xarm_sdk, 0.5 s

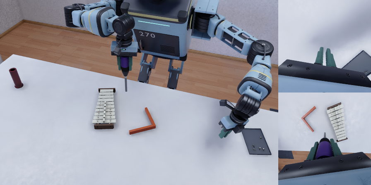R 494 -35 268, 4 1 -100, 26 -96 0, 37. L 557 452 59, 0 -24 -97, -68 71 -17, 10. Base. Camera 1372 341 965, -70 -25 -67, -33 94 0
right.set_servo_cartesian([493.8, -34.5, 268.3, 179.9, -2.6, 15.3])
right.set_gripper_position(290)
left.set_servo_cartesian([556.7, 452.0, 58.5, -169.9, -9.4, -137.6])
left.set_gripper_position(77)
base.move(0.0, 0.0, 0.0)

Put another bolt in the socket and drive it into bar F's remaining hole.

right.set_servo_cartesian([493.7, -34.4, 269.5, 179.9, -2.5, 15.3])
right.set_gripper_position(11)
left.set_servo_cartesian([541.3, 568.5, 55.5, -177.7, -1.8, -146.5])
